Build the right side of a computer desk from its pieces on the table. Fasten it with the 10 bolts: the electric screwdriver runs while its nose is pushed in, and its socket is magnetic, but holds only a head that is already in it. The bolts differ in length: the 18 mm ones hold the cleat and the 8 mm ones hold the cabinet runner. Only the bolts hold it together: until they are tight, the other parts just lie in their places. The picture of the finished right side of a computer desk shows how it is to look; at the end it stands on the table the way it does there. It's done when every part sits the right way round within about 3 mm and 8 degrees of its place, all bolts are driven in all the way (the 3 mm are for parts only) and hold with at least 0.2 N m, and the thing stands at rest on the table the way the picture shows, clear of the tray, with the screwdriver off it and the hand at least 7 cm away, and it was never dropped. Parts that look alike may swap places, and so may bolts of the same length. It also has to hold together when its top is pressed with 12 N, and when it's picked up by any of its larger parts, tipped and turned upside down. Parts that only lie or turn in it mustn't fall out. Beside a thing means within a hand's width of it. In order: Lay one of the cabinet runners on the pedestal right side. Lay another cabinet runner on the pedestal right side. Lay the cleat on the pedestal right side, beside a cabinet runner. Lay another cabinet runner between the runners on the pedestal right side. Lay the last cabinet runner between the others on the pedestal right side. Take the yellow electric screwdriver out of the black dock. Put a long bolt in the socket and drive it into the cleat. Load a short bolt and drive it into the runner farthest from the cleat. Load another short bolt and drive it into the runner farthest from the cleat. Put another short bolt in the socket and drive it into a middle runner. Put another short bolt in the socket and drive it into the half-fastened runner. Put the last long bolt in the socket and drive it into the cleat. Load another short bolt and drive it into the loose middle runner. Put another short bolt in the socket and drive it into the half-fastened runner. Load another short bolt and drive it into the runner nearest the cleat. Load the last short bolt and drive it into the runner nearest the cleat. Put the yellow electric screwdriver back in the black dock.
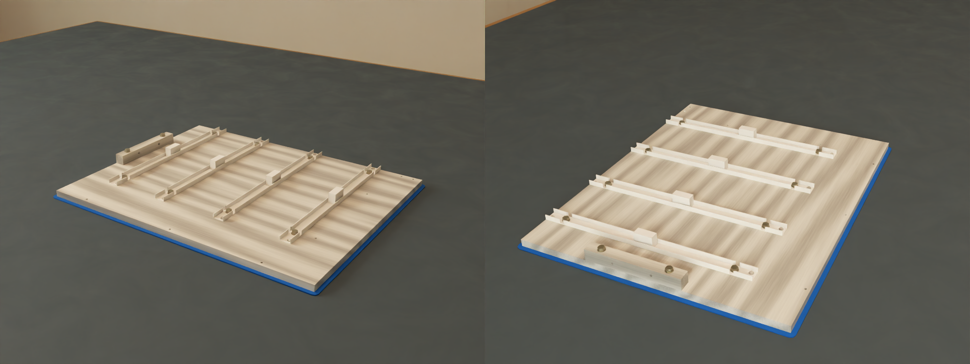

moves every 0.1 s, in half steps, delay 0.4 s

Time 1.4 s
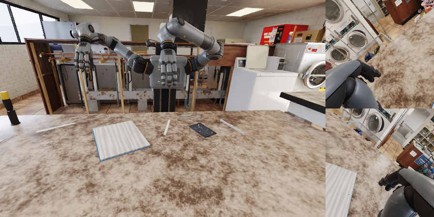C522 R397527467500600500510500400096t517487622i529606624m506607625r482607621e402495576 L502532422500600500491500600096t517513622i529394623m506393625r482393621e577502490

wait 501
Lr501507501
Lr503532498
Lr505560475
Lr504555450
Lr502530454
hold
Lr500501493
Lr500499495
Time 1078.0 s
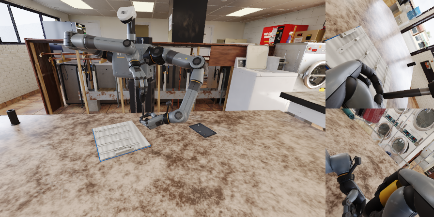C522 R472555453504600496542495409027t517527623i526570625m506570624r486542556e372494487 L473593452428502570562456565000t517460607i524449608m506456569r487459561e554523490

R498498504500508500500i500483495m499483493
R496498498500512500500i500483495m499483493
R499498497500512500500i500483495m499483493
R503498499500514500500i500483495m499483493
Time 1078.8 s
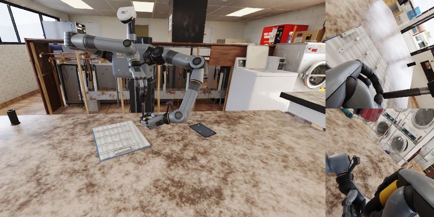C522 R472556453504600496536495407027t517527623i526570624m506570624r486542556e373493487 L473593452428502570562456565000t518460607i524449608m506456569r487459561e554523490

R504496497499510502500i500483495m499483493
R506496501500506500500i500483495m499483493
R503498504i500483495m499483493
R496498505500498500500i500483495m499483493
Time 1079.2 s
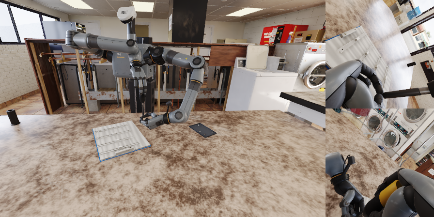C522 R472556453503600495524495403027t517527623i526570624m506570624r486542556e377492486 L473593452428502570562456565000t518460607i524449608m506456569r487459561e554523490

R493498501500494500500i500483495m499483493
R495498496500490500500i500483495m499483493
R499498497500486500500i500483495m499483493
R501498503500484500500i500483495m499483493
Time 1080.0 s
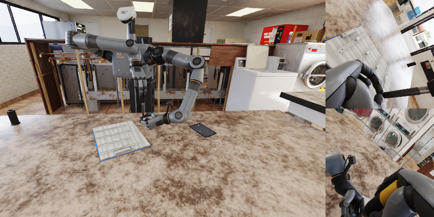C522 R472556453503600496530495405027t517527623i526570624m506570624r486542556e376492486 L473594452428502570562456565000t518460607i524449608m506456569r487459561e554523490

R502488501i500483495m499483493
R502486501i500483495m499483493
R500476500i500483495m499483493
R500466500i500483495m499483493 Li500502499
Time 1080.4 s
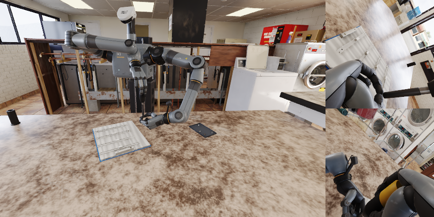C522 R472555453504600496533495406027t517527623i526570624m506570624r486542556e374492486 L473593452428502570562456565000t518460607i524449608m506456569r487459561e554523490

R499472497i500483495m499483493
R496486494i500483495m499483493 Lt500498499i500501500
Ri500483495m499483493
Ri500483495m499483493
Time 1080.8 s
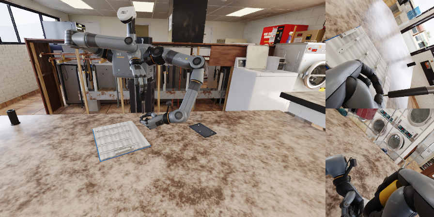C522 R473551453504600496533495406027t517527623i526570624m506570624r486542556e374490487 L473593452428502570562456565000t518460607i524449608m506456569r487459561e554523490

Ri500483495m499483493
Ri500483495m499483493
Ri500483495m499483493
Ri500483495m499483493
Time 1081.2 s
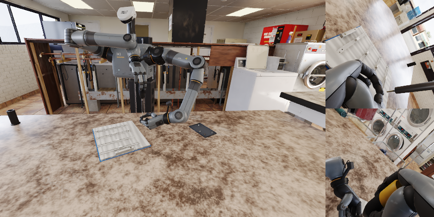C522 R472549452504600496533495406027t517527623i526570624m506570624r486542556e374490487 L473594452428502570562456565000t518459607i524450608m506456569r487459561e554523490

Ri500483495m499483493
Ri500483495m499483493
Ri500483495m499483493
Ri500483495m499483493
Ri500483495m499483493
Ri500483495m499483493
Ri500483495m499483493
Ri500483495m499483493
Ri500483495m499483493
Ri500483495m499483493
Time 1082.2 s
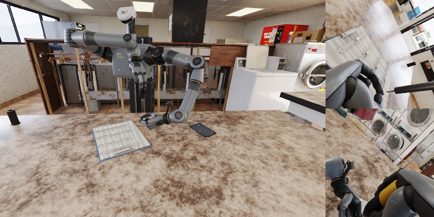C522 R472549452504600496533495406027t517527623i526570624m506570624r486542556e374490487 L473593452428502570562456565000t518459607i524450608m506456569r487459561e554523490

Ri500483495m499483493
Ri500483495m499483493
Ri500483495m499483493
Ri500483495m499483493
Ri500483495m499483493
Ri500483495m499483493
Ri500483495m499483493
Ri500483495m499483493
Ri500483495m499483493
Ri500483495m499483493
Ri500483495m499483493
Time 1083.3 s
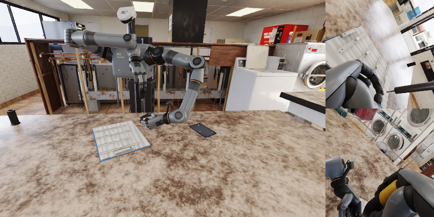C522 R472549452504600496533495406027t517527623i526570624m506570624r486542556e374490487 L473593452428502570562456565000t518459607i524450608m506456569r487459561e554523490

Ri500483495m499483493
Ri500483495m499484493
Ri500483495m499484493
Ri500483495m499483493
Ri500483495m499483493
Ri500483495m499484493
Ri500483495m499484494
Ri500483495m499484494
Ri500483495m499484493
Ri500483495m499483493
Ri500483495m499483493
Ri500483495m499483493
Ri500483495m499484493
Ri500483495m499484493
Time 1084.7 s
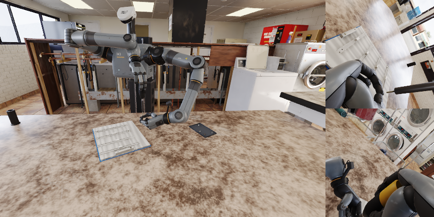C522 R472549452504600496533495406027t517527623i526570624m506570624r486542556e374490487 L473593452428502570562456565000t518459607i524450608m506456569r487459561e554523490

Ri500483495m499483493
Ri500483495m499484494
Ri500483495m499484494
Ri500483495m499484494
Ri500483495m499483493
Ri500483495m499483493
Ri500483495m499483493
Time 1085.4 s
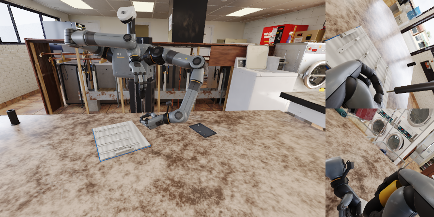C522 R472549452504600496533495406027t517527623i526570624m506570624r486542556e374490487 L473593452428502570562456565000t518459607i524450608m506456569r487459561e554523490

Ri500483495m499483493
Ri500483495m499483493
Ri500483495m499484493
Ri500483495m499484493
Ri500483495m499483493
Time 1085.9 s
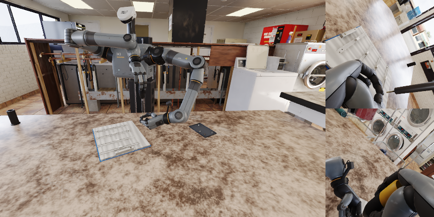C522 R472549452504600496533495406027t517527623i526570624m506570624r486542556e374490487 L473593452428502570562456565000t518459607i524450608m506456569r487459561e554523490

Ri500483495m499484494
Ri500483495m499484494
Ri500483495m499484494
Ri500483495m499483493
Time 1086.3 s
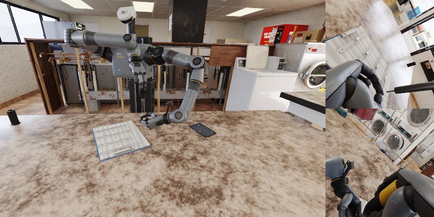C522 R472549452504600496533495406027t517527623i526570624m506570624r486542556e374490487 L473593452428502570562456565000t518459607i524450608m506456569r487459561e554523490

Ri500483495m499483493
Ri500483495m499483493
Ri500483495m499484493
Ri500483495m499484493
Ri500483495m499484494
Ri500483495m499484494
Ri500483495m499484494
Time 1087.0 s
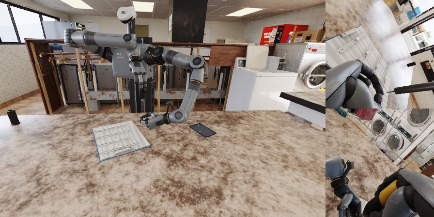C522 R472549452504600496533495406027t517527623i526570624m506570624r486542556e374490487 L473593452428502570562456565000t518459607i524450608m506456569r487459561e554523490

Ri500483495m499483493
Ri500483495m499483493
Ri500483495m499484494
Ri500483495m499484494
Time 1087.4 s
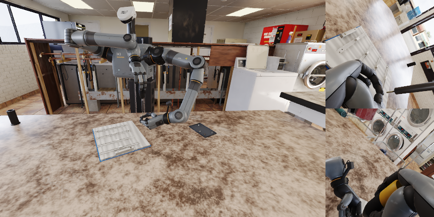C522 R472549452504600496533495406027t517527623i526570624m506570624r486542556e374490487 L473593452428502570562456565000t518459607i524450608m506456569r487459561e554523490

Ri500483495m499484493
Ri500483495m499483493
Ri500483495m499483493
Ri500483495m499484494
Ri500483495m499484494
Ri500483495m499484494
Ri500483495m499483493
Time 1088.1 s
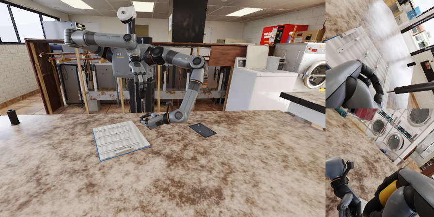C522 R472549452504600496533495406027t517527623i526570624m506570624r486542556e374490487 L473593452428502570562456565000t518459607i524450608m506456569r487459561e554523490

Ri500483495m499483493
Ri500483495m499484493
Ri500483495m499484494
Ri500483495m499484494
Ri500483495m499484494
Ri500483495m499483493
Ri500483495m499483493
Ri500483495m499484494
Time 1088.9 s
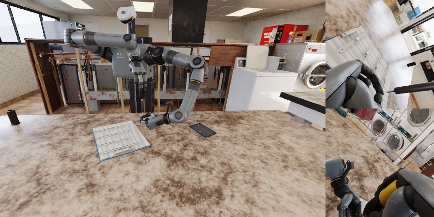C522 R472549452504600496533495406027t517527623i526570624m506570624r486542556e374490487 L473593452428502570562456565000t518459607i524450608m506456569r487459561e554523490

Ri500483495m499484494
Ri500483495m499484493
Ri500483495m499483493
Ri500483495m499483494
Ri500483495m499484494
Ri500483495m499484494
Ri500483495m499483493
Ri500483495m499483493
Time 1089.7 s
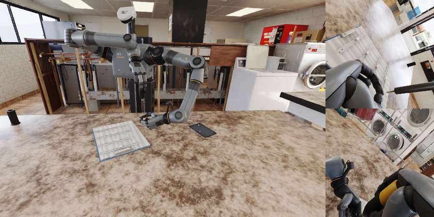C522 R472549452504600496533495406027t517527623i526570624m506570624r486542556e374490487 L473593452428502570562456565000t518459607i524450608m506456569r487459561e554523490

Ri500483495m499483493
Ri500483495m499483493
Ri500483495m499483493
Ri500483495m499483493
Ri500483495m499483493
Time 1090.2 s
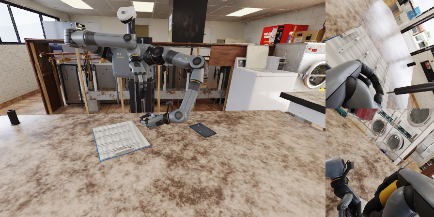C522 R472549452504600496533495406027t517527623i526570624m506570624r486542556e374490487 L473593452428502570562456565000t518459607i524450608m506456569r487459561e554523490

Ri500483495m499483493
Ri500483495m499483493
Rt505533487i500483495m499483493
Ri500483495m499483493
Ri500483495m499483493
Ri500483495m499484493
Ri500483495m499484494
R500496500t504533487i500483495m499484494 L507502495t500500499
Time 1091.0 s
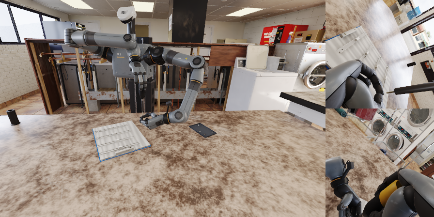C522 R472549452504600496533495406027t517527623i526570624m506570624r486542556e374490487 L473593452428502570562456565000t518459607i524450608m506456569r487459561e554523490

R500492500i500483495m499484494 L519504485t499503500i500497500m500500502r500501502
R499488502500498500500i500483495m499484494 L530506479492510503500t500506501i501493501m500500505r500501504
R499486502i500483495m499484494 L537506478477528507500t500506501i501492501m500500505r500501505
R497486496i500483495m499484494 L536504482467540508500
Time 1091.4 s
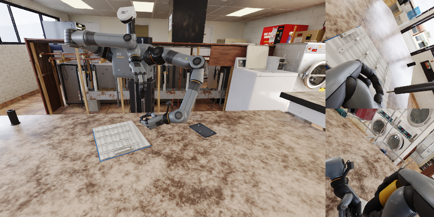C522 R472549452504600496533495406027t518527623i526570624m506569624r486542556e374490487 L473594452428502570562456565000t518459607i524450608m506456569r487459561e554523490

R495488491i500483495m499484494 L529500490461546508500i500497500
R494492486t503533487i500483495m499484494 L526496497457546506500
R491498482i500483495m499484494 L524496501455544505500
R488504479i500483495m499484493 L526496501455544505500
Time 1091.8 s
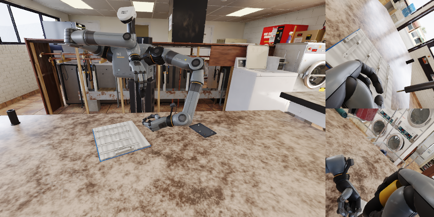C522 R472547452504600496533495406027t518527623i526570624m506569624r486542556e374489487 L480595447438509578572466561000t518465608i525443609m506457574r487460566e550527485

R486508473t504533487i500483495m499484493 L527494500454544502500
R486510473i500483495m499483493 L525494499453542500500e497468488
R486508473i500483495m499484494 L524496501453542500500
R487506472i500483495m499484494 L527498504453542500500
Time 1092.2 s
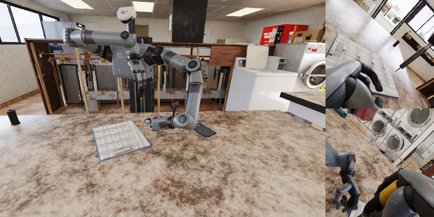C522 R471547448504600496533495406027t517527623i526570624m506570624r486542556e372490487 L487596447466534588590486540001t517466608i525441609m506456574r487460567e546526481

R485508471i500483495m499484493 L529498505452540499500
R484508472i500483495m499483493 L530498506453540497500
R485506471i500483495m499483493 L530498506451540496500
R486506469i500483495m499484493 L530498506452540494500
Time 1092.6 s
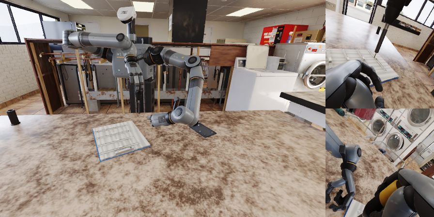C522 R468549442504600496533495406027t517527623i526570624m506570624r486542556e371492487 L494596447493564576599496512001t517466608i525441609m506456574r487460567e547519480

R488506470i500483495m499484493 L532500507454540493500
R487506472i500483495m499484493 L534500508454540493500
R487508472500502500500i500483495m499484494 L534500508454540493500
R487508472i500483495m499484494 L534500508455542492500
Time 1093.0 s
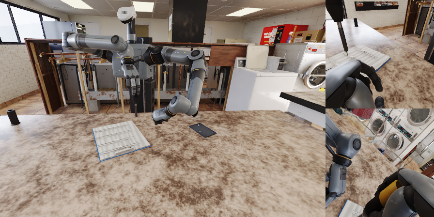C522 R465552435503600496533495406027t517527623i526570624m506570624r486542556e370495487 L502597447515587546598492483001t517466608i525441609m506456574r487460567e552510485

R487508472i500483495m499484494 L536502509457544488500
R485506471i500483495m499484493 L538504509458544486500
R485506471i500483495m499484493 L542506509460544485500
R487506472i500483495m499484493 L542506509464546483500
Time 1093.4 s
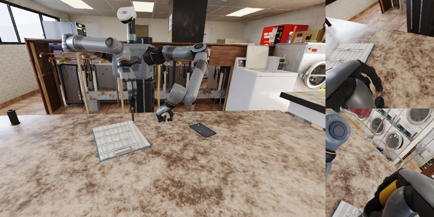C522 R462553429503600496533495406027t517527623i526570624m506570624r486542556e370496487 L509598447527596511590479462001t517466608i525441609m506456574r487460567e556504492

R487506472i500483495m499484494 L542506509465548481500
R486508473i500483495m499484494 L542506509468550478500
R484508472i500483495m499484494 L543506508474550476500
R484506470i500483495m499484493 L546506507477550473500
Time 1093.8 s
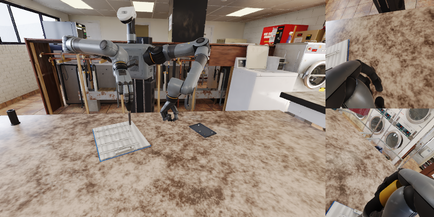C522 R459556422503600496533496406027t517527623i526570624m506570624r486542556e370499486 L518598447534589470570455445001t517466608i525441609m506456574r487460567e560496502

R484506468500500500500i500483495m499483493 L547508508483552472500
R488508470i500483495m499484493 L547508508486552469500
R490510471i500483495m499484493 L547506505491552469500
R489508472i500483495m499484493 L543506503495552469500
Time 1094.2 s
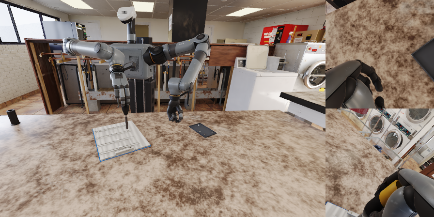C522 R456558415503600496533496406027t517527623i526570624m506570624r486542556e371502486 L528600448528570435533429437001t517466608i525441609m506456574r487460567e561490511

R488508474t505533487i500483495m499484494 L542506500501552467500
R488508474i500483495m499484494 L542504500506552465500
R488508474i500483495m499484494 L542502500509550464500
R489508477i500483495m499484494 L540500500512548466500
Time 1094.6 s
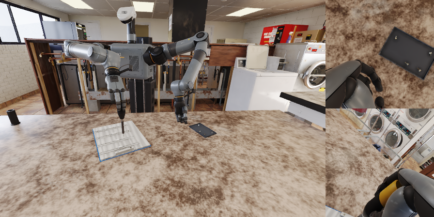C522 R453561408503600497533496406027t517527623i526570624m506570624r486542556e373505485 L538601448512559420489421440001t517466608i525441609m506456574r487460567e561488515

R490508480i500483495m499484494 L538500499517548466500
R492510480i500483495m499484494 L539502497519548465500
R494514484i500483495m499484494 L540502495523546467500
R497516492i500483495m499484494 L538502496526546466500
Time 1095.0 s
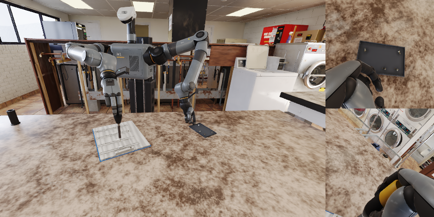C522 R451563402503600497533496406027t517527623i526570624m506569624r486542556e375508485 L547602448496562422447432449001t517466608i525441609m506456574r487460567e561487516

R497514496i500483495m499484493 L536502495527544467500
R498514499i500483495m499484493 L531502495531544468500
R501514503t504533487i500483495m499484494 L529504494533542469500
R501514503i500483495m499484494 L529514496534538472500
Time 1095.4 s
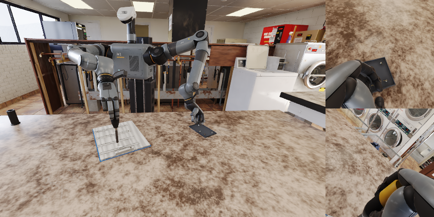C522 R449566398503600497533496406027t517527623i526570624m506569624r486542556e377510484 L554603448488574434420453463001t517466608i525441609m506456574r487460567e561487516

R499512502i500483495m499484494 L526526497532534475500
R497508501i500483495m499484494 L518534500522526482500
R500504500i500483495m499484494 L506538501511512492500
Ri500483495m499484494 L499528502
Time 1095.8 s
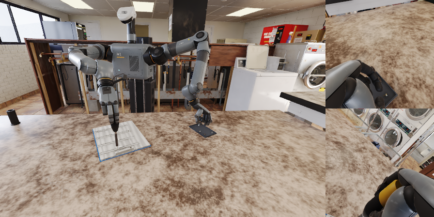C522 R449570398503600497533496406027t517527623i526570624m506569624r486542556e377512484 L562604448489590457403482486001t517466608i525441609m506456574r487460567e561488514

Ri500483495m499484494 L499512502
Ri500483495m499484494
Ri500483495m499484494
Ri500483495m499484494
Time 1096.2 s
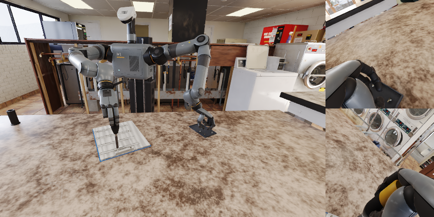C522 R449573398503600497533496406027t517527623i526570624m506569624r486542556e377513484 L566612448495597476400495503001t517466608i525441609m506456574r487460567e562495508

Rt503533487i500483495m499484494
Ri500483495m499484494
Ri500483495m499484493
Rt504533487i500483495m499483493
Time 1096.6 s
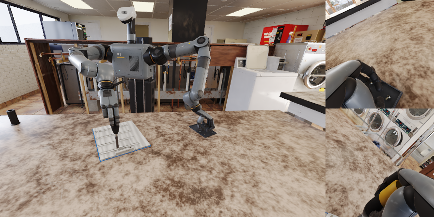C522 R449573398503600497533496406027t517527623i526570624m506569624r486542556e377513484 L566613448495597475400496502001t517466608i525441609m506456574r487460567e562495508

Ri500483495m499483493
Ri500483495m499484493
Ri500483495m499484493
R499498502i500483495m499483493
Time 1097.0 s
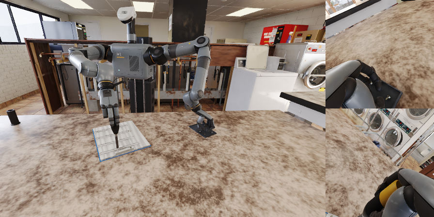C522 R449572398503600497533496406027t516527623i526570624m506570624r486542556e377513484 L566613448495597475400495502001t517466608i525441609m506456574r487460567e562495508

Rt505533487i500483495m499484494
Ri500483495m499484494
Ri500483496m499484494
Ri500483495m499484493
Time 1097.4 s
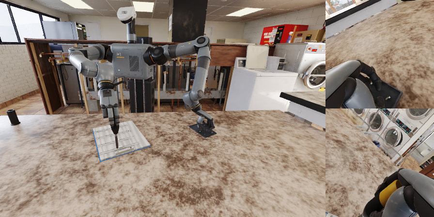C522 R449573398503600497533496406027t516527623i526570624m506570624r486542556e377513484 L566613448495597475400495502001t517466608i525441609m506456574r487460567e562495508

Ri500483495m499484494
Ri500483495m499484494
Ri500483495m499484494
Ri500483495m499484494
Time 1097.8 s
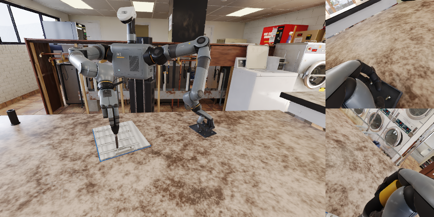C522 R449573398503600497533496406027t517527623i526570625m506570624r486542556e377513484 L566613448495597475400495502001t517466608i525441609m506456574r487460567e562495508

Ri500483495m499484494
Ri500483495m499484494
Ri500483495m499484494
Ri500483495m499484494
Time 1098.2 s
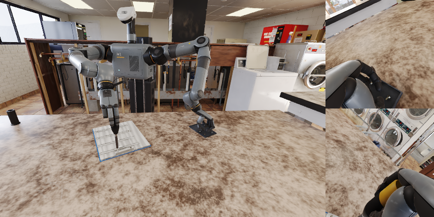C522 R449573398503600497533496406027t517527623i526570625m506570624r486542556e377513484 L566613448495597475400495502001t517466608i525441609m506456574r487460567e562495508

Ri500483495m499484494
Ri500483495m499484494
Ri500483495m499484494
Ri500483495m499484494
Ri500483495m499484494
Ri500483495m499484494
Ri500483495m499484494
Ri500483495m499484493
Ri500483495m499484493
Ri500483495m499484494
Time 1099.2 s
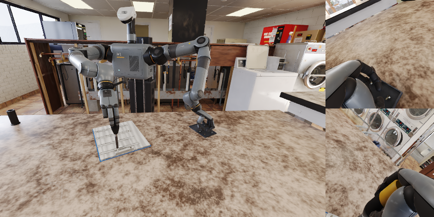C522 R449573398503600497533496406027t517527623i526570625m506570624r486542556e377513484 L566613448495597475400495502001t517466608i525441609m506456574r487460567e562495508

Ri500483495m499484494
Ri500483495m499484494
Ri500483495m499484494
Ri500483495m499484494
Ri500483495m499484494
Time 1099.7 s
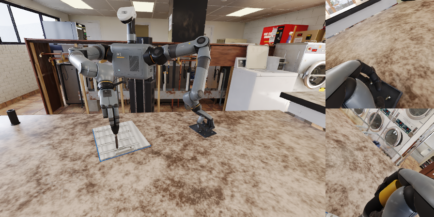C522 R449573398503600497533496406027t517527623i526570625m506570624r486542556e377513484 L566613448495597475400495502001t517466608i525441609m506456574r487460567e562495508

Ri500483495m499484494
Ri500483495m499484494
Ri500483495m499484494
Ri500483495m499484494
Ri500483495m499484494
Ri500483495m499484494
Ri500483495m499484494
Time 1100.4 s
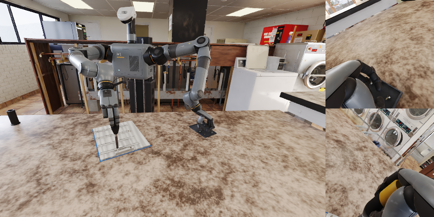C522 R449573398503600497533496406027t517527623i526570625m506570624r486542556e377513484 L566613448495597475400495502001t517466608i525441609m506456574r487460567e562495508

Ri500483495m499484494
R501500503t504533487i500483495m499484494
R499502502i500483495m499484494
R499502502i500483495m499484494
R499502502i500483495m499484494
R499502502i500483495m499484494
R499502502i500483495m499484493
R499502502i500483495m499484493
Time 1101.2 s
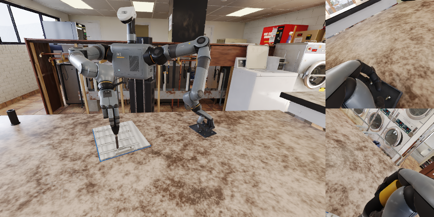C522 R449573398503600497533496406027t517527623i526570625m506570624r486542556e377513484 L566613448495597475400495502001t517466608i525441609m506456574r487460567e562495508

R499504502i500483495m499484494
R502504501i500483495m499484494
R502504501i500483495m499484494
R499504502i500483495m499484494
